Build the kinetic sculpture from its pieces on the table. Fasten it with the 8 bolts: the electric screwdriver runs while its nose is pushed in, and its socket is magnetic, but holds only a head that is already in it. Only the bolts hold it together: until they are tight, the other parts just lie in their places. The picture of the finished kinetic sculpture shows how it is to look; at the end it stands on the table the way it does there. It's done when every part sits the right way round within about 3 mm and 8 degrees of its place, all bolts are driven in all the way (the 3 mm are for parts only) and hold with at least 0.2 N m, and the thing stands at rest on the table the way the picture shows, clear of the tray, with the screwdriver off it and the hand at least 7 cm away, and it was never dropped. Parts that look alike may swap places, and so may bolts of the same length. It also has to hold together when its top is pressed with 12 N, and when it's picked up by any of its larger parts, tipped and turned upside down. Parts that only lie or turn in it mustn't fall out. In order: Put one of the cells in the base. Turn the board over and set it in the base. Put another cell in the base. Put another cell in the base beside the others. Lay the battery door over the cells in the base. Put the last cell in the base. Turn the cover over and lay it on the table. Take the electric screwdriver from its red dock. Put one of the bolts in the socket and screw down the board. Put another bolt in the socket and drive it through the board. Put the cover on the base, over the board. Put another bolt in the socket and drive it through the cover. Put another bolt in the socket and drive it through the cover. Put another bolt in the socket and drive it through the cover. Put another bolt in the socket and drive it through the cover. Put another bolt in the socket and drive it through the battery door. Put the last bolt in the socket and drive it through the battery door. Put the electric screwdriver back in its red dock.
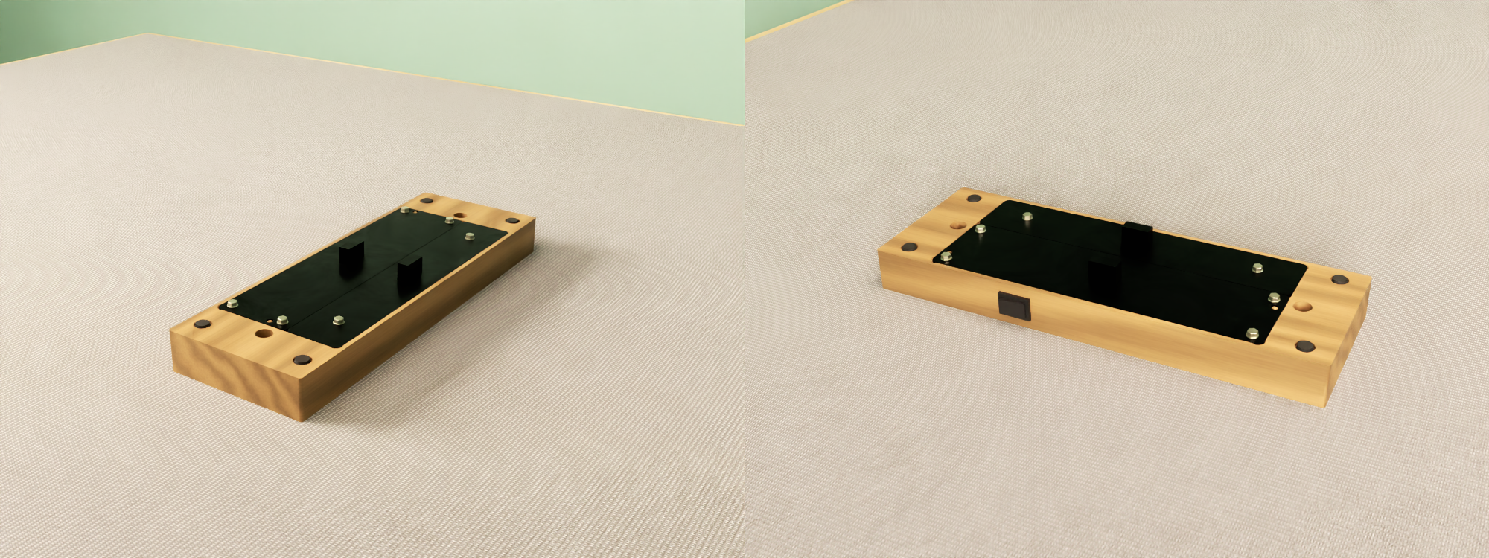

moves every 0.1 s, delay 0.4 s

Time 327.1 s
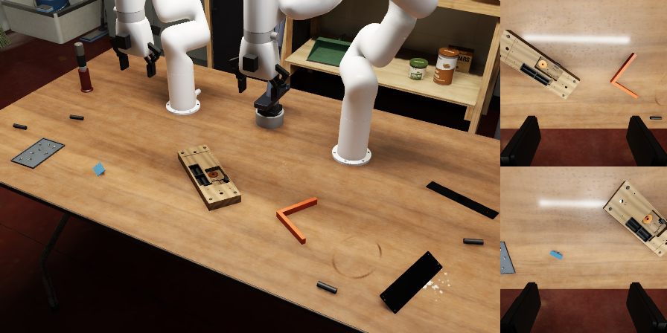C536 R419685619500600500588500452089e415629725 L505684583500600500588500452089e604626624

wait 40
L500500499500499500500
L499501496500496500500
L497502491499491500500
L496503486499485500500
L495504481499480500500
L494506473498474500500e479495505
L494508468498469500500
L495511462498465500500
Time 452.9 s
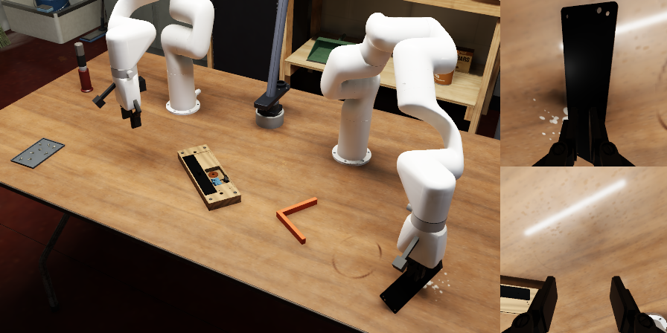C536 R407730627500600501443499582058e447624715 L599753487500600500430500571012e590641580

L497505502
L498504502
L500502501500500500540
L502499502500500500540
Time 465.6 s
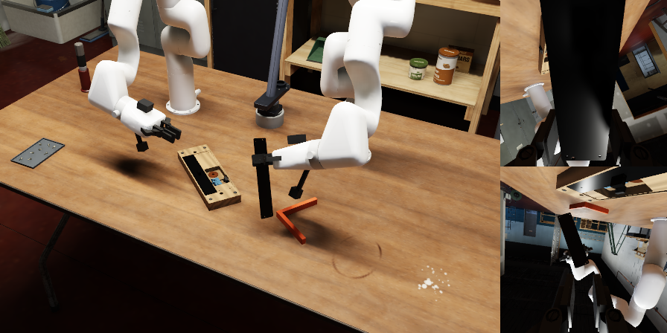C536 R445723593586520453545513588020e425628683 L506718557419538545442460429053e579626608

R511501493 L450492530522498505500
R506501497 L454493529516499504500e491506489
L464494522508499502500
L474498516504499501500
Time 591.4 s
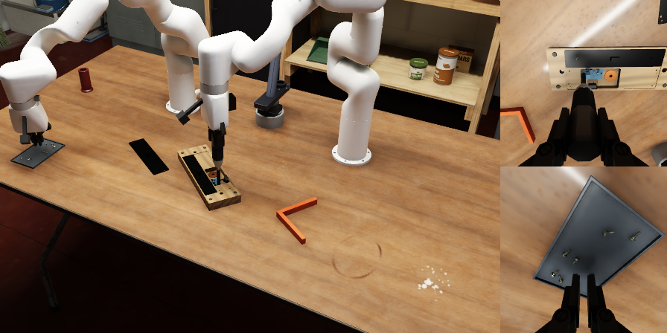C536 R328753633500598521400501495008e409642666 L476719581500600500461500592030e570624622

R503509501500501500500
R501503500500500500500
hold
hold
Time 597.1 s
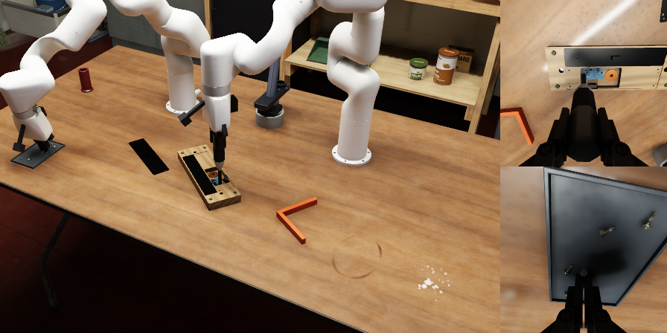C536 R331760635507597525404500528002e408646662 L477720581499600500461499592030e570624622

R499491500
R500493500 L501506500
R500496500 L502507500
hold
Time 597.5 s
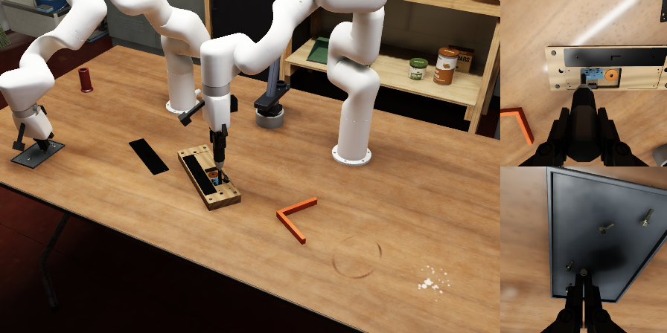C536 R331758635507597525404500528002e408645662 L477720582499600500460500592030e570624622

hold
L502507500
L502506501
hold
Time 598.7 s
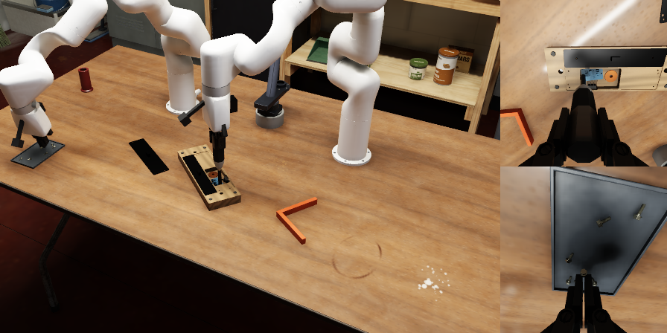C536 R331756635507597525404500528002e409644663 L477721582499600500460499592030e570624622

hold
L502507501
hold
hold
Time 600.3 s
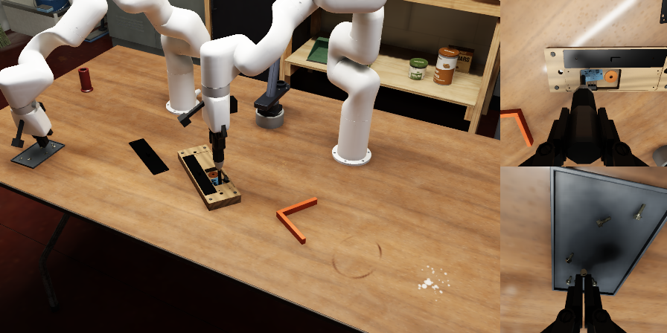C536 R331756635507597525404500528002e409644663 L476721582499600500460500592030e570624622

hold
L503507501
L502506501
hold
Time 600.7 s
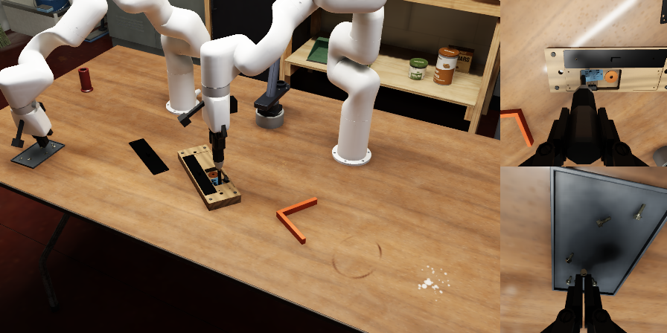C536 R331756635507597525404500528002e409644663 L476721582499600500461500592030e570624622

hold
hold
hold
hold
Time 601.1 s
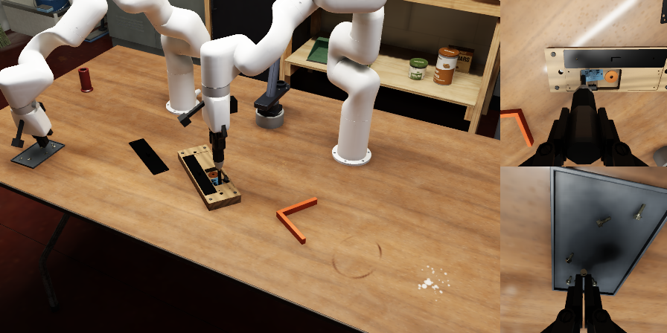C536 R331756635507597525404500528002e409644663 L476721581499600500461500592030e570624622

hold
hold
hold
hold
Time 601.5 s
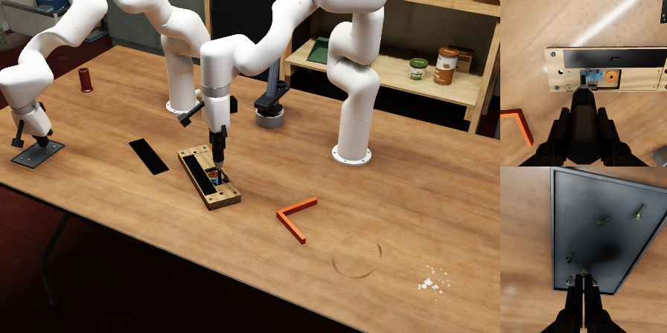C536 R331756635507597525404500528002e409644663 L476721582499600500461500592030e570624622

hold
hold
hold
hold
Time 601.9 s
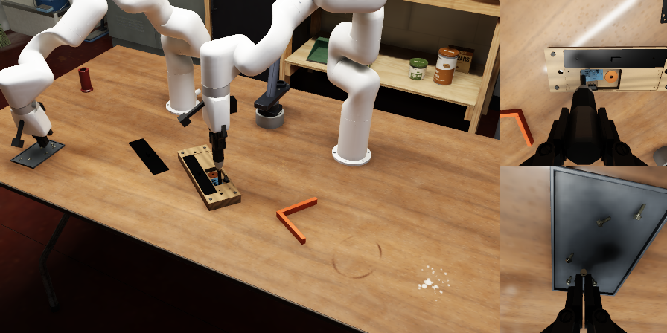C536 R331756635507597525404500528002e409644663 L476721581499600500461500592030e570624622

hold
hold
hold
L503505501
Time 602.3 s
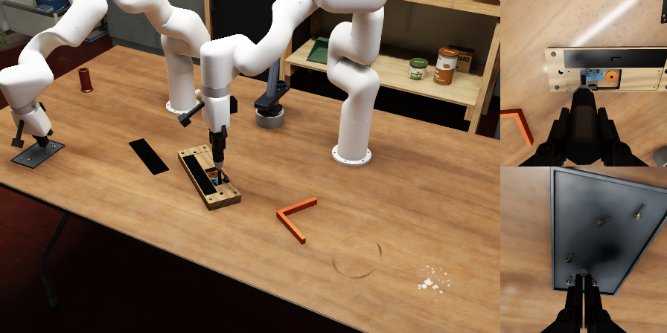C536 R331756635507597525404500528002e409644663 L477721581499600500460500592030e570624622

hold
hold
L502506501
hold
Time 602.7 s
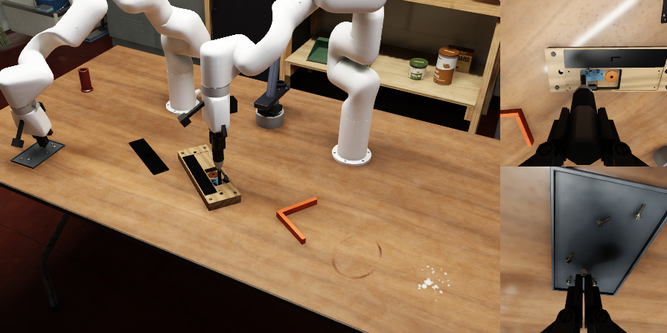C536 R331756635507597525404500528002e409644663 L476721582499600500461500592030e570624622

hold
hold
hold
hold
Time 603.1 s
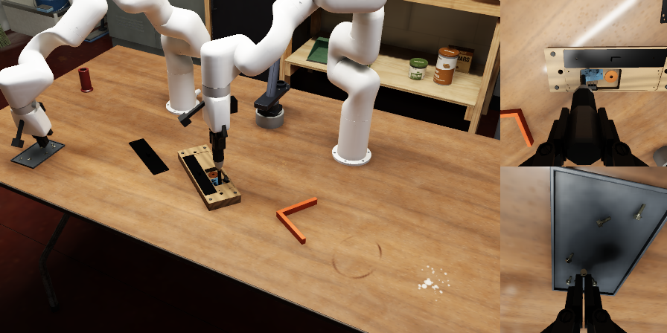C536 R331756635507597525404500528002e409644663 L477721582499600500460500592030e570624622

hold
hold
hold
hold
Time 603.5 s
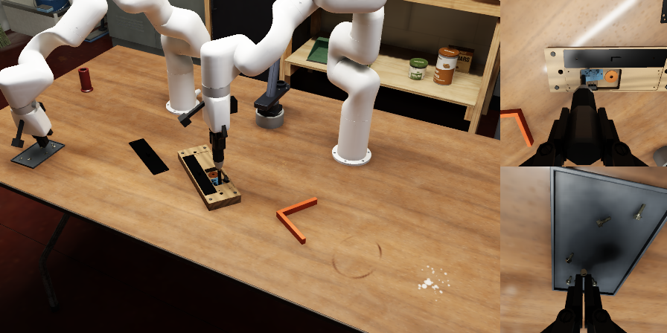C536 R331756635507597525404500528002e409644663 L477721582499600500461500592030e570624622

hold
L502506501
hold
hold
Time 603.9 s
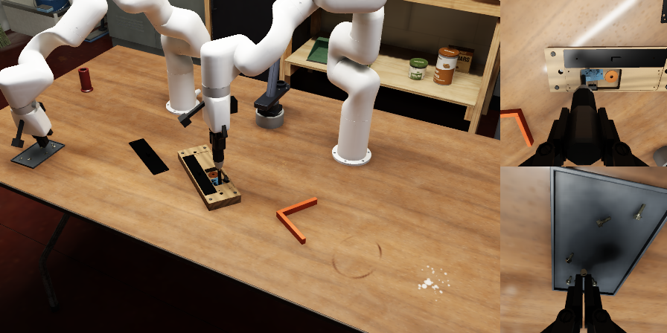C536 R331756635507597525404500528002e409644663 L477721582499600500460500592030e570624622

hold
L502505501
hold
hold
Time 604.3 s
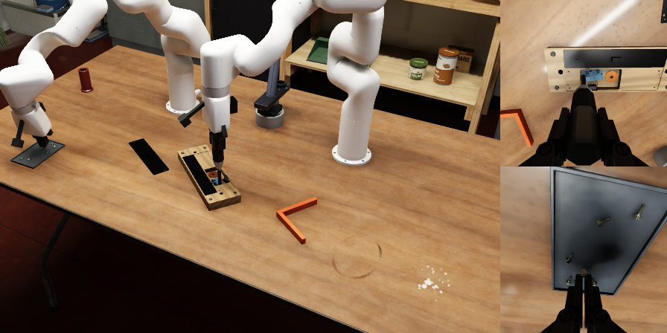C536 R331756635507597525404500528002e409644663 L477721581499600500460500592030e570624622

hold
L502506501
L502505501
hold
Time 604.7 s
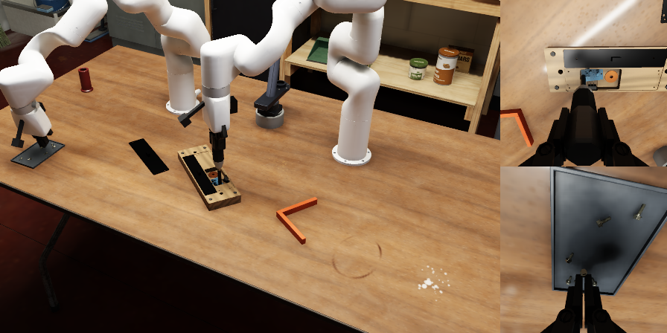C536 R331756635507597525404500528002e409644663 L477721582499600500461500592030e570624622

L502506501
L502505501
hold
hold
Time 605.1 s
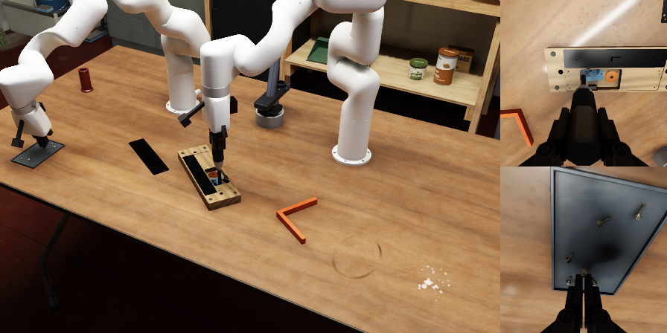C536 R331756635507597525404500528002e409644663 L477721582499600500461500592030e570624622

hold
hold
hold
hold
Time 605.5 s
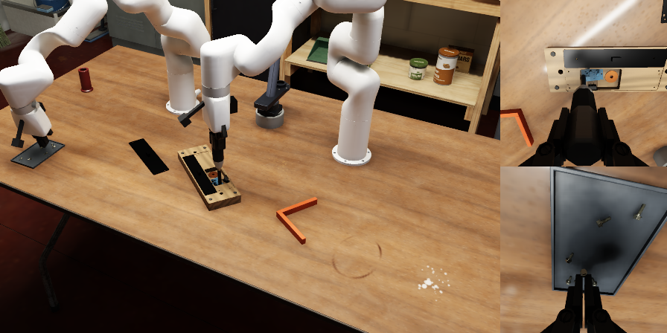C536 R331756635507597525404500528002e409644663 L477721582499600500460500592030e570624622

hold
hold
hold
hold
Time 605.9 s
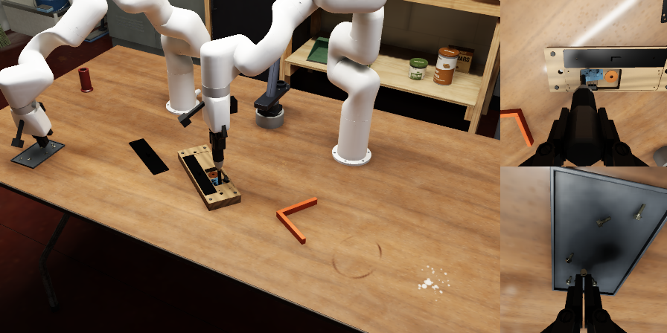C536 R331756635507597525404500528002e409644663 L477721582499600500461500592030e570624622

hold
hold
L502506501
L502505501
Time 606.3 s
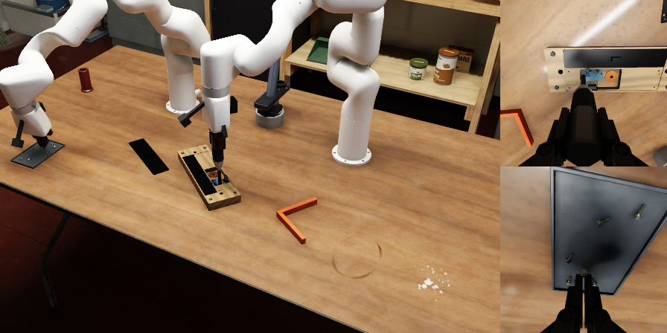C536 R331756635507597525404500528002e409644663 L477721582499600500460500592030e570624622

hold
hold
hold
hold
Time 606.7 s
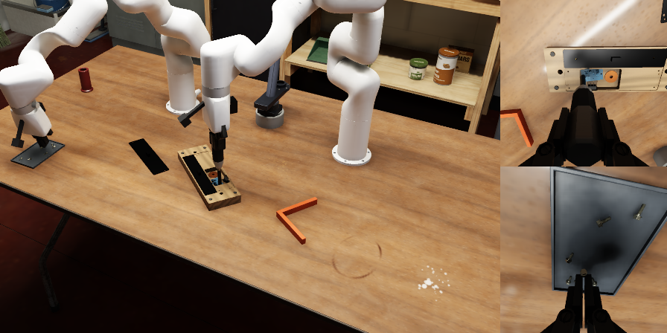C536 R331756635507597525404500528002e409644663 L477721582499600500461500592030e570624622

hold
hold
L502505501
hold
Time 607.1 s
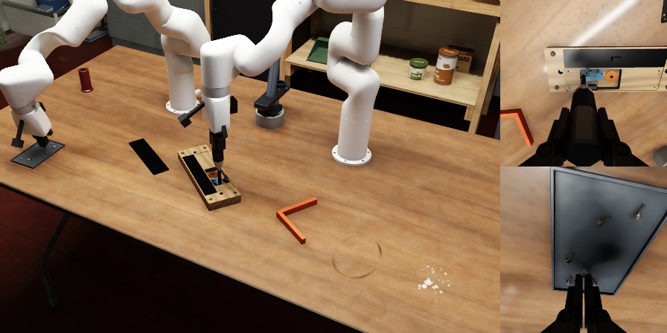C536 R331756635507597525404500528002e409644663 L477721582499600500461500592030e570624622

L502506501
L502505501
hold
hold
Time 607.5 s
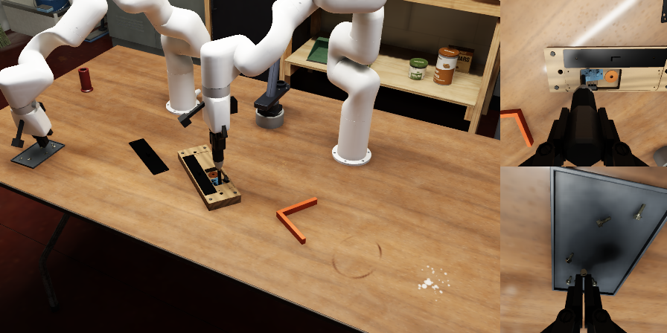C536 R331756635507597525404500528002e409644663 L477721582499600500460500592030e570624622

hold
hold
hold
hold
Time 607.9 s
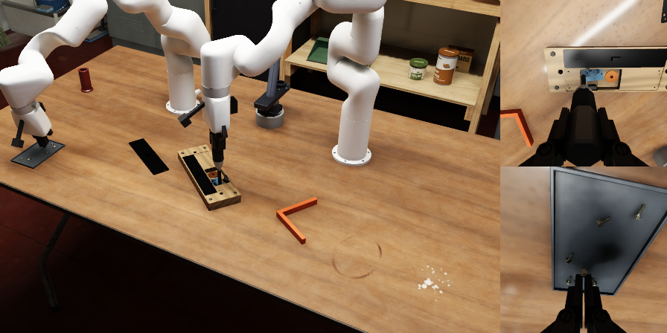C536 R331756635507597525404500528002e409644663 L477721582499600500460500592030e570624622

L502506501
L502505501
L502505501
hold
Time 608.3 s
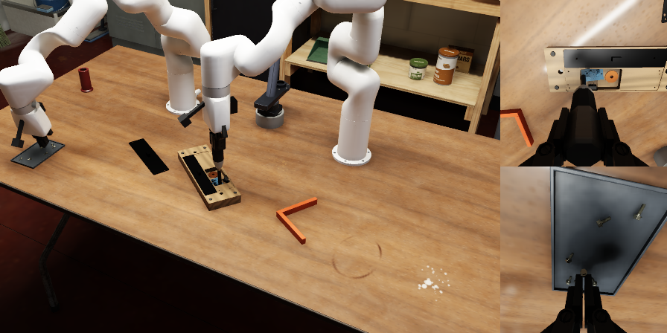C536 R331756635507597525404500528002e409644663 L477721582499600500461500592030e570624622

hold
hold
hold
hold
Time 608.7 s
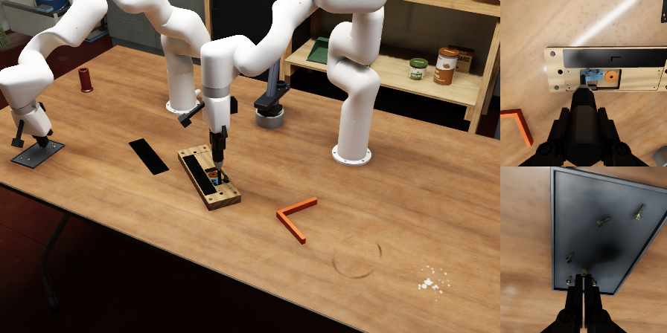C536 R331756635507597525404500528002e409644663 L477722582499600500461500592030e570624622

hold
hold
hold
hold
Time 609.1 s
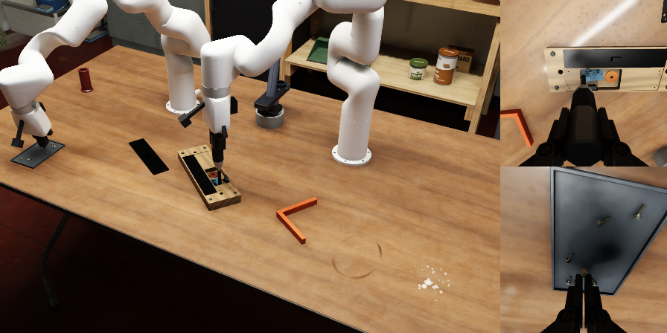C536 R331756635507597525404500528002e409644663 L477722582499600500460500592030e570624622

hold
hold
hold
hold
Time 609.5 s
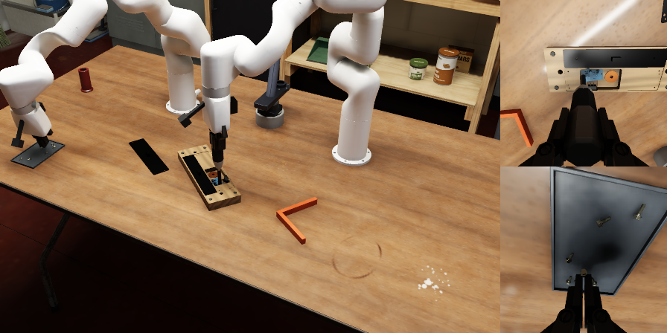C536 R331756635507597525404500528002e409644663 L477722582499600500461500592030e570624622

hold
hold
hold
hold
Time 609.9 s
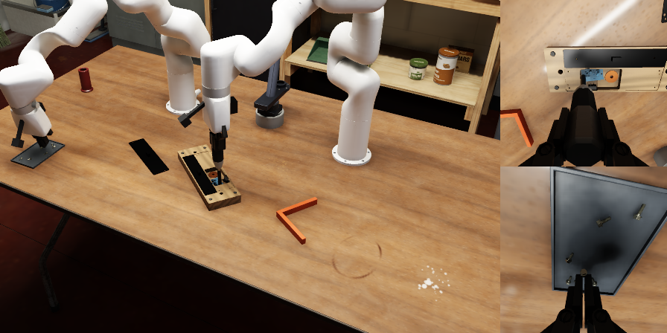C536 R331756635507597525404500528002e409644663 L477722582499600500461500592030e570624622

hold
hold
hold
hold
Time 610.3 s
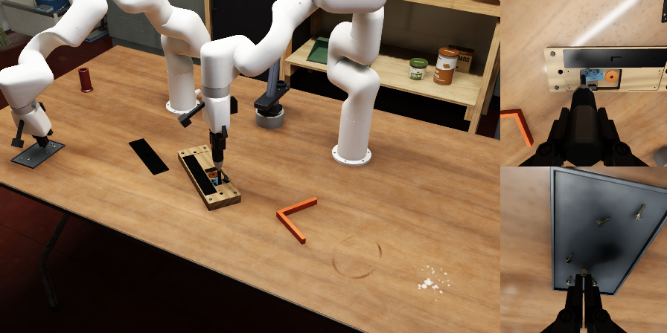C536 R331756635507597525404500528002e409644663 L477722582499600500461500592030e570624622

hold
hold
hold
hold
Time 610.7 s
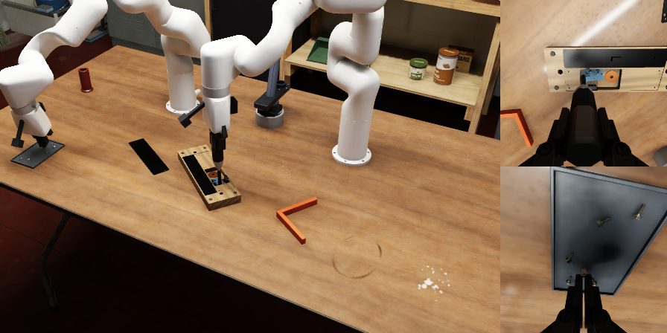C536 R331756635507597525404500528002e409644663 L477722582499600500461500592030e570624622

L502504501
hold
hold
hold
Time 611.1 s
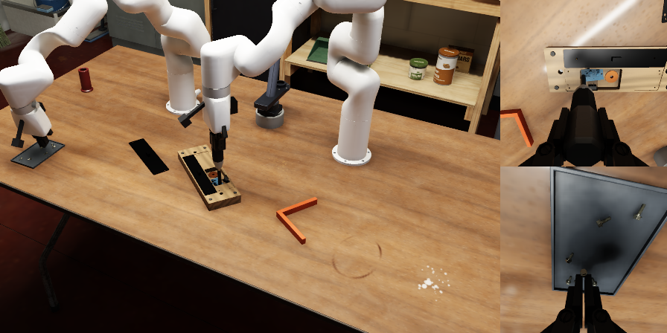C536 R331756635507597525404500528002e409644663 L477722582499600500460500592030e570624622

L502505500
hold
L502504501
hold
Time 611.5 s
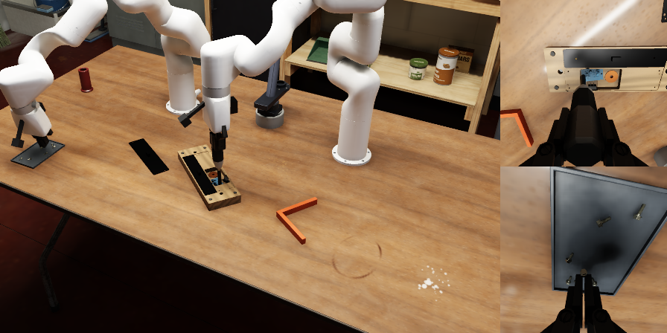C536 R331756635507597525404500528002e409644663 L477722582499600500461500592030e570624622

hold
hold
hold
hold
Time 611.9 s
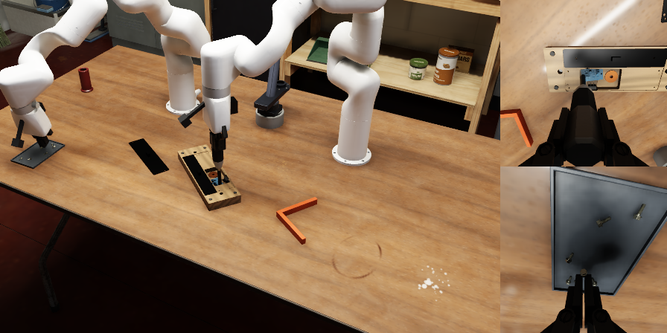C536 R331756635507597525404500528002e409644663 L477722582499600500460499592030e570624622

hold
hold
hold
L501505500
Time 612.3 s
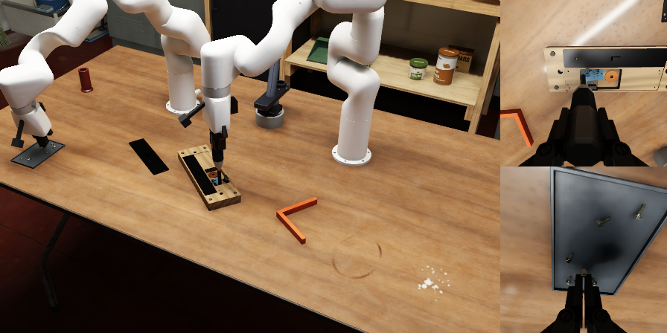C536 R331756635507597525404500528002e409644663 L477722582499600500460499592030e570624622

hold
hold
hold
hold
